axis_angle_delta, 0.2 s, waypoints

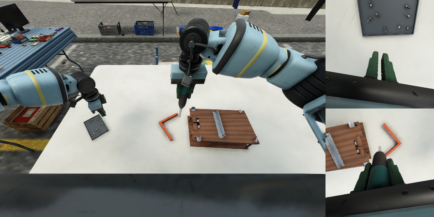R 486 -83 278, -1 0 -100, 0 100 0, 32. L 530 324 97, -1 0 -100, 91 41 -1, 8. Base. Camera 157 0 608, 62 0 -78, 0 -100 0

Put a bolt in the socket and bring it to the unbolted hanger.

right position: 0.0 0.0 0.1; gripper: 0.0
left position: -1.0 1.3 -0.6; rotation: 0.00 -0.03 1.00 18.0; gripper: 0.9
base: 0.0 0.0 0.0
